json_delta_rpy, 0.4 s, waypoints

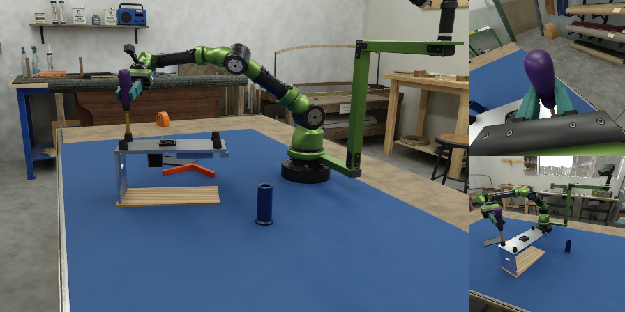R 593 -51 304, 46 80 -37, 87 -50 0, 29. Camera 768 1223 473, -36 -89 -27, -93 38 1

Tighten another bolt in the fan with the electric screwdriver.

{"arm": {"position": {"x": -19.3, "y": 12.1, "z": 26.8}, "rotation": {"roll": 0.1, "pitch": 0.2, "yaw": 0.4}, "grip": 0.00}}
